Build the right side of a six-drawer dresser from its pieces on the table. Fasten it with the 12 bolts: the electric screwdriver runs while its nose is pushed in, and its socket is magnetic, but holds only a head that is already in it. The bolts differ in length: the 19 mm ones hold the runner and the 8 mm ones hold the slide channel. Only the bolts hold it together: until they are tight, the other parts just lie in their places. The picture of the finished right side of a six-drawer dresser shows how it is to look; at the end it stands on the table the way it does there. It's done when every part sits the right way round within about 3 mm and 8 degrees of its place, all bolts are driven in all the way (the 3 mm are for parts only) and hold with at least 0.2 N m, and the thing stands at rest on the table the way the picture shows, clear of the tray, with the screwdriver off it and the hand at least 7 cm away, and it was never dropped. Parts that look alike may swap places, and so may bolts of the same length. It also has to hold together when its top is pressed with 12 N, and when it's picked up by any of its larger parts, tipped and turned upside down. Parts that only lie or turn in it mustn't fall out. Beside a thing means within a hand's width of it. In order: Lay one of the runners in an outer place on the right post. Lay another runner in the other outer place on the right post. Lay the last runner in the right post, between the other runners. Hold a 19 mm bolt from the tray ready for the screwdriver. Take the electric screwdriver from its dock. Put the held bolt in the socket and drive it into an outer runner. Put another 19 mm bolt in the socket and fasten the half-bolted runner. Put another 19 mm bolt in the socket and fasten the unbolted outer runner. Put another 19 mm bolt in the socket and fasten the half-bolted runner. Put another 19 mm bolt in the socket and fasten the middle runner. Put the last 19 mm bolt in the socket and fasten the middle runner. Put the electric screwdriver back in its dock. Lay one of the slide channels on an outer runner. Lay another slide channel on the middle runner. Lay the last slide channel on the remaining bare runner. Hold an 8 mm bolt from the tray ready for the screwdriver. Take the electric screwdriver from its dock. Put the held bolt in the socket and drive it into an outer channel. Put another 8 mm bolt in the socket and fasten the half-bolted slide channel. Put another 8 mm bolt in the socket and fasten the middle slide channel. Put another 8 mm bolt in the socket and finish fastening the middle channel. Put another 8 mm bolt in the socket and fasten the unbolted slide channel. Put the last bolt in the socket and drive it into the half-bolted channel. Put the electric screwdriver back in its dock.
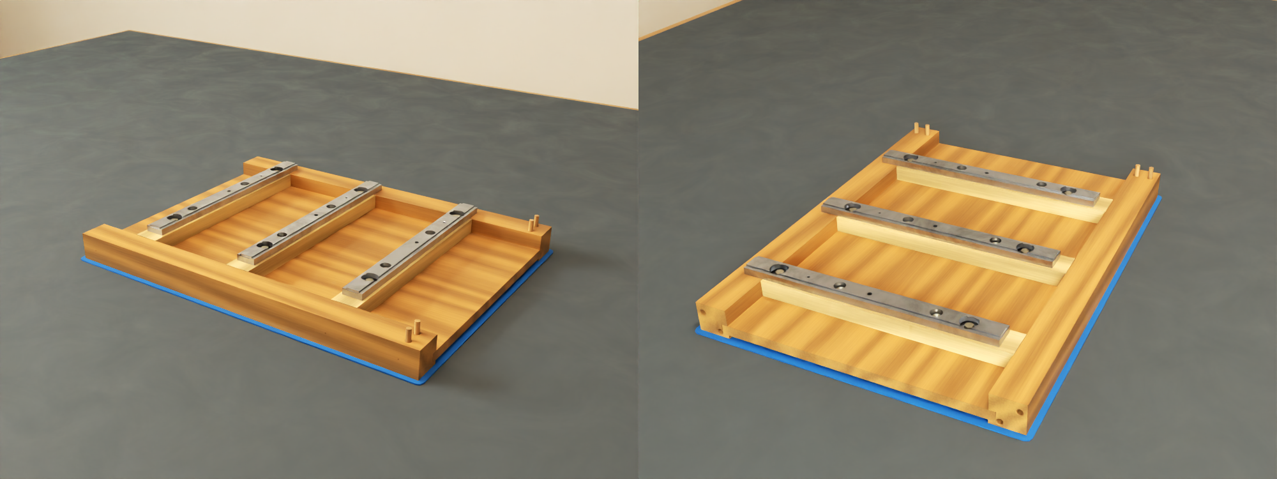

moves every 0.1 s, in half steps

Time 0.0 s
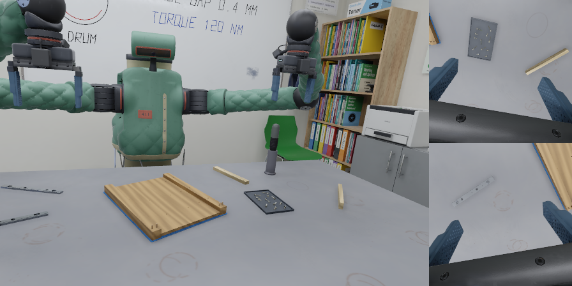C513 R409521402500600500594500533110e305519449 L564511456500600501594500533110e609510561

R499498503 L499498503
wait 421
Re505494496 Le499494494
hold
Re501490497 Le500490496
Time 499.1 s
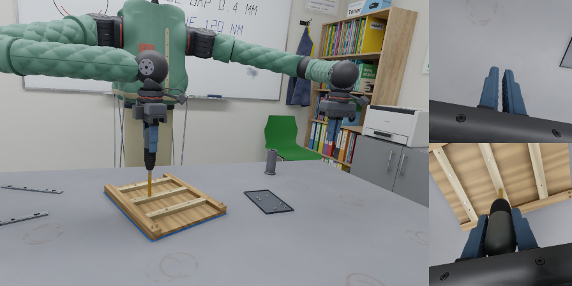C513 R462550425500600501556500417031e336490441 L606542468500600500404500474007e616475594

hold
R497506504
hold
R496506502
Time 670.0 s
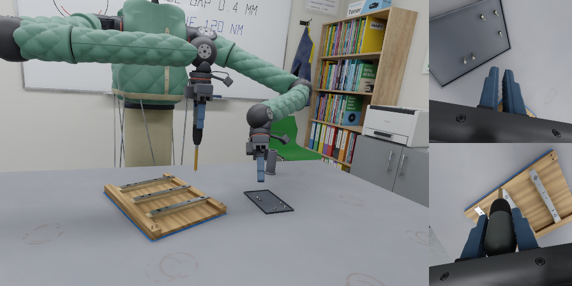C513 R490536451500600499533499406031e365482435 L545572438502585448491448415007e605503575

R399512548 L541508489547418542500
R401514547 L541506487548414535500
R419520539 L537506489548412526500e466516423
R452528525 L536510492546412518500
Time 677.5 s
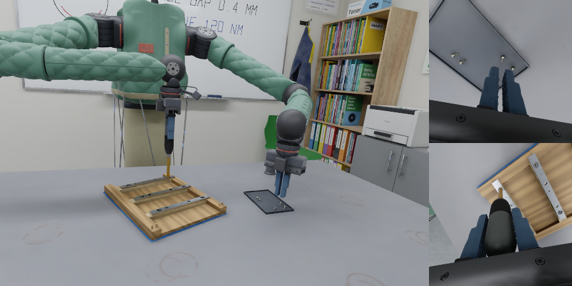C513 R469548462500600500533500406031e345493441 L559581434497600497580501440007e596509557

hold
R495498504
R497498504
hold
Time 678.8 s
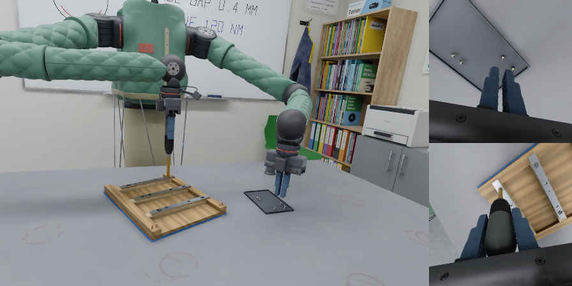C513 R469548462500600500533500406031e345493440 L559581434497600497580501440007e596509557

Re503522505
hold
hold
hold
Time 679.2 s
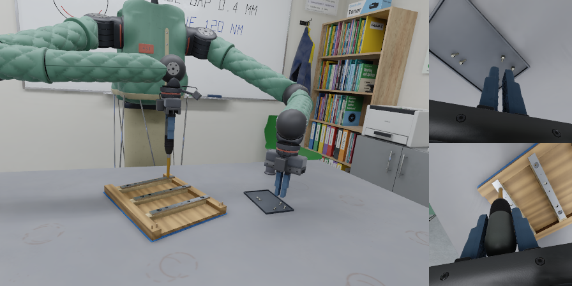C513 R469548462500600500533500406031e345496441 L559581434497600497580501440007e596510557

R496496502
hold
R498498501
hold
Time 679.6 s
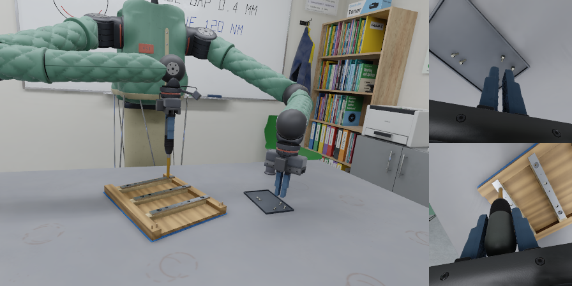C513 R469548462500600500533500406031e345496441 L559581434497600497580501440007e596510557

hold
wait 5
R497498504
hold
hold
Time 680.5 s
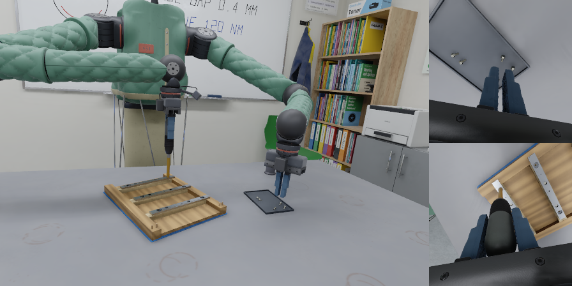C513 R469548463500600499533500406031e345496441 L559581434497600497580501440007e596510557

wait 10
R498500501
R498504501
R496506502
hold
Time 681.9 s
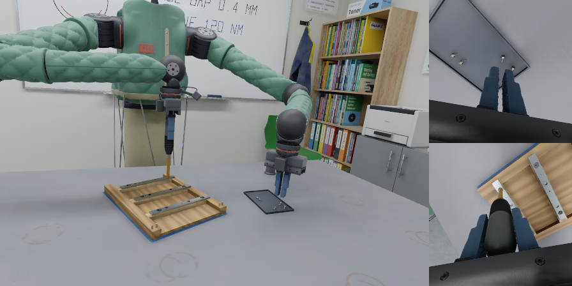C513 R469549462500600500533500406031e345496441 L559581434497600497580501440007e596510557

hold
hold
hold
hold
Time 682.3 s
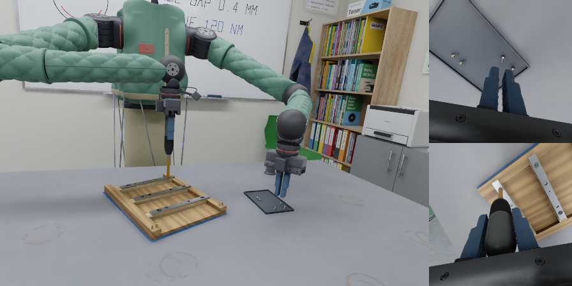C513 R469549462500600500533500406031e345496441 L559581434497600497580501440007e596510557

hold
R499504503
R499506503
hold
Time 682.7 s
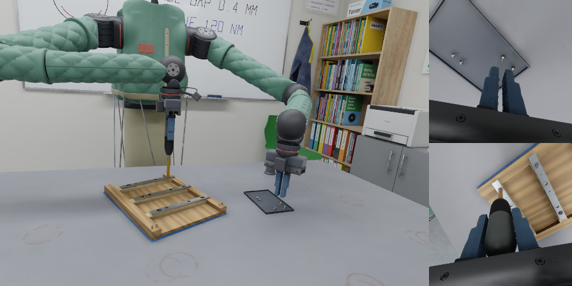C513 R469549462500600499533500406031e345496441 L559581434497600497580501440007e596510557

R496504502
R496506502
hold
hold
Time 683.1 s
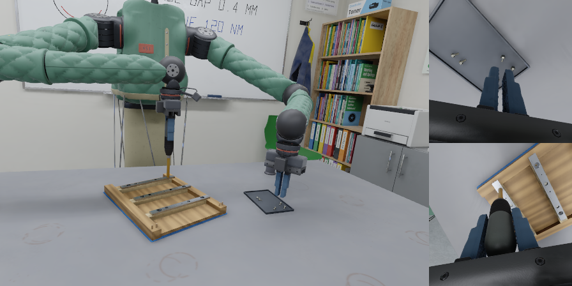C513 R469549462500600500533500406031e345496441 L559581434497600497580501440007e596510557

hold
R497506504
hold
R496506502
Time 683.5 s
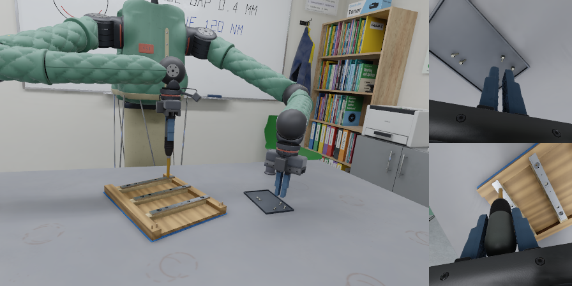C513 R469550462500600499533500406031e345496441 L559581434497600497580501440007e596510557

R498506501
hold
hold
R497506504
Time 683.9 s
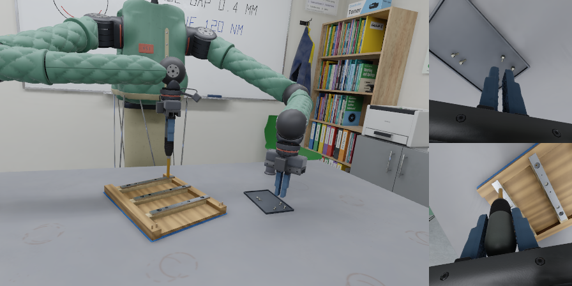C513 R469550462500600500533500406031e345496441 L559581434497600497580501440007e596510557

hold
hold
R496506502
hold
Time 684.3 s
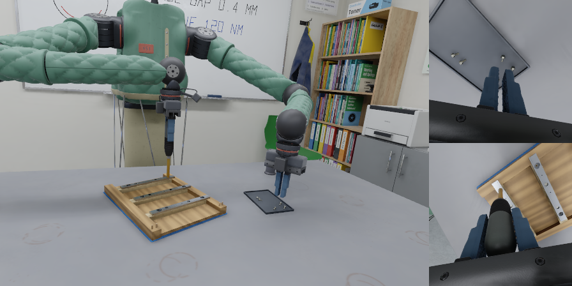C513 R469550462500600500534500406031e345496441 L559581434497600497580501440007e596510557

hold
hold
hold
hold
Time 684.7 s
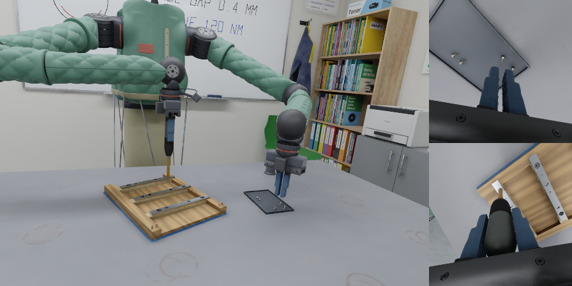C513 R469550462500600500533500406031e345497441 L559581434497600497580501440007e596510557

hold
hold
hold
hold
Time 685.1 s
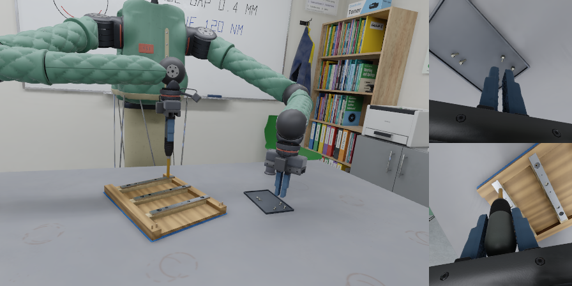C513 R469550462500600500533500406031e345497441 L559581434497600497580501440007e596510557

hold
hold
hold
hold
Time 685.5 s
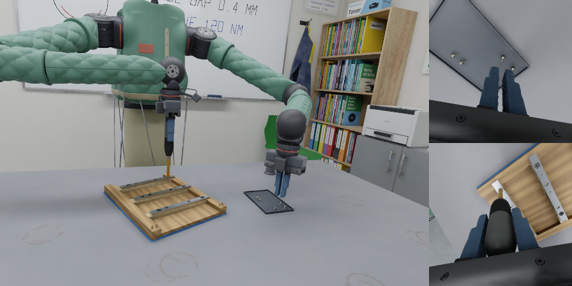C513 R469550462500600500533500406031e345497441 L559581434497600497580501440007e596510557

hold
hold
hold
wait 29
L498504501500496500500
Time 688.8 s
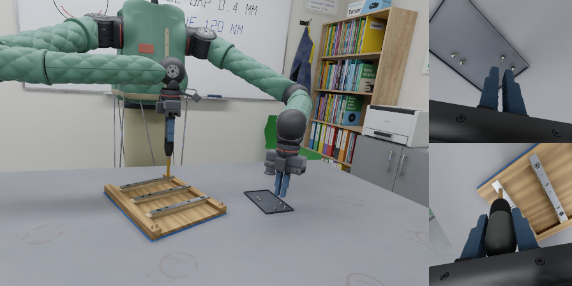C513 R469550462500600500533500406031e345497441 L559581434497600497580501440007e596510557

L499522503502490499500
R499508503 L499532503502488499500e484514485
L498532501500492500500
L500522500
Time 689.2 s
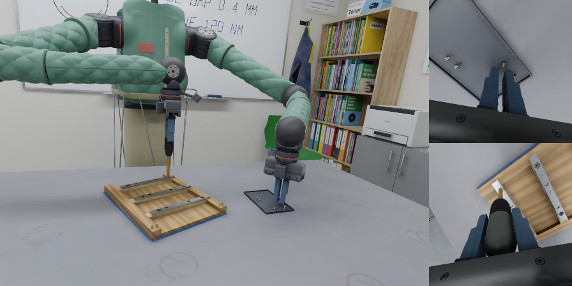C513 R469550462499600500533500406031e345496441 L559587434498600498584501446007e594512556

R496508502 L499516503
L498508501
hold
hold
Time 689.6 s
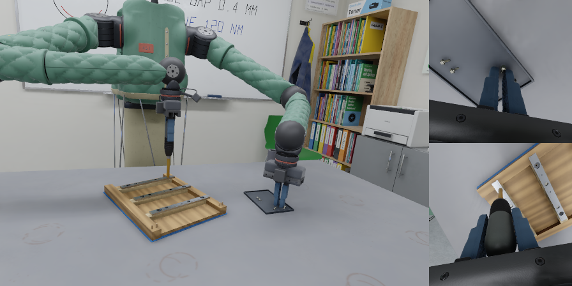C513 R469550462500600500533500406031e345496442 L559589434498600498584501446007e594513556

hold
hold
hold
hold
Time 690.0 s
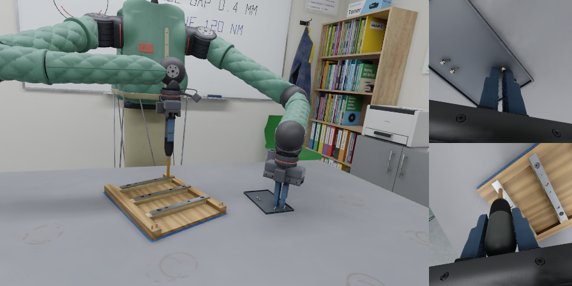C513 R469550462500600500533500406031e345496442 L559589434498600498584501446007e594513556

hold
R497506504
hold
hold
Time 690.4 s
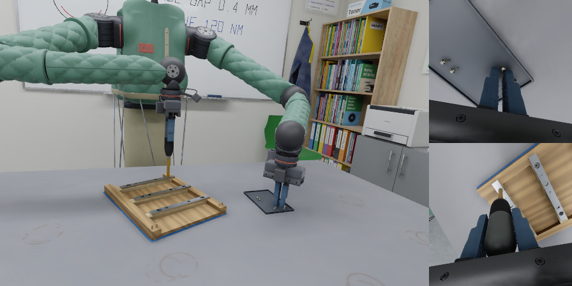C513 R469550462500600499533500406031e345496442 L559589434498600498584501446007e594513556

hold
R496508502 L498502501500500500503
L498500501500500500503
L498500501500500500492
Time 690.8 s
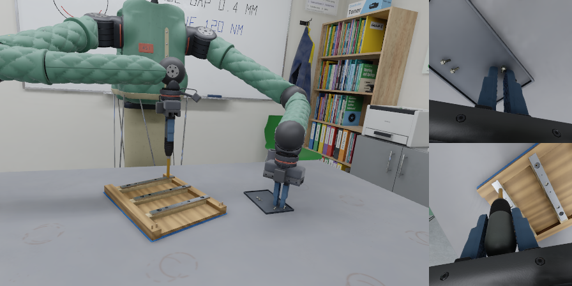C513 R469550462500600500533500406031e345496442 L559589434498600498584501446010e594513556

hold
hold
hold
hold
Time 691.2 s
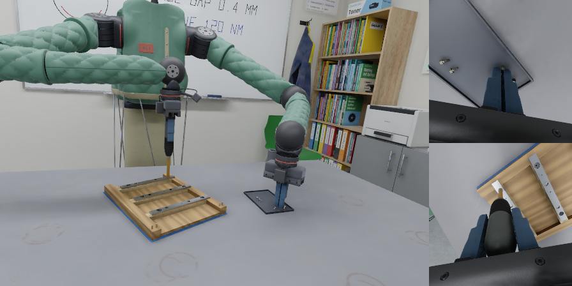C513 R469550462500600500533500406031e345496442 L559589434498600498584501446002e594513556

hold
hold
hold
hold
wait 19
